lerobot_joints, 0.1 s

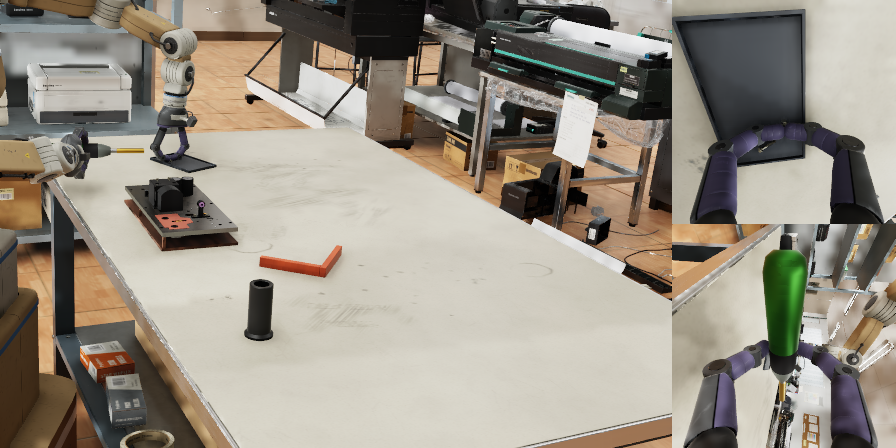R joints 31 20 -70 92 -23 9 27, 288 117 852, 2 99 -16, -3 16 99, 27, tips 0 -23 146, 0 21 145. L joints 80 38 -103 60 -70 7 162, 436 386 761, -6 -7 -100, -65 -76 9, 0, tips 0 8 130, 0 -6 130. Torso joints 479. Base. Camera 833 -2004 1457, 2 94 -33, 100 1 8
{"right_j1.pos": 31.2, "right_j2.pos": 19.5, "right_j3.pos": -70.5, "right_j4.pos": 91.7, "right_j5.pos": -22.8, "right_j6.pos": 9.5, "right_j7.pos": 27.2, "right_grip.pos": 21, "right_thumb_x.pos": 0.0, "right_thumb_y.pos": -22.7, "right_thumb_z.pos": 145.7, "right_index_x.pos": 0.0, "right_index_y.pos": 20.8, "right_index_z.pos": 145.0, "left_j1.pos": 80.4, "left_j2.pos": 38.5, "left_j3.pos": -102.9, "left_j4.pos": 59.6, "left_j5.pos": -70.0, "left_j6.pos": 7.0, "left_j7.pos": 161.9, "left_grip.pos": 0, "left_thumb_x.pos": 0.0, "left_thumb_y.pos": 7.6, "left_thumb_z.pos": 129.7, "left_index_x.pos": 0.0, "left_index_y.pos": -6.3, "left_index_z.pos": 129.6, "t1.pos": 479.4, "forward.pos": 0.0, "left.pos": 0.0, "turn_left.pos": 0.0}

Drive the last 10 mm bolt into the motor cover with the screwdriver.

{"right_j1.pos": 31.2, "right_j2.pos": 19.5, "right_j3.pos": -70.4, "right_j4.pos": 91.8, "right_j5.pos": -22.8, "right_j6.pos": 9.4, "right_j7.pos": 27.3, "right_grip.pos": 10, "right_thumb_x.pos": 0.0, "right_thumb_y.pos": 6.2, "right_thumb_z.pos": 131.8, "right_index_x.pos": 0.0, "right_index_y.pos": -16.2, "right_index_z.pos": 126.4, "left_j1.pos": 80.2, "left_j2.pos": 38.3, "left_j3.pos": -103.0, "left_j4.pos": 59.4, "left_j5.pos": -69.8, "left_j6.pos": 7.1, "left_j7.pos": 161.7, "left_grip.pos": 0, "left_thumb_x.pos": 0.0, "left_thumb_y.pos": 3.7, "left_thumb_z.pos": 127.3, "left_index_x.pos": 0.0, "left_index_y.pos": -0.3, "left_index_z.pos": 127.0, "t1.pos": 479.3, "forward.pos": 0.0, "left.pos": 0.0, "turn_left.pos": 0.0}
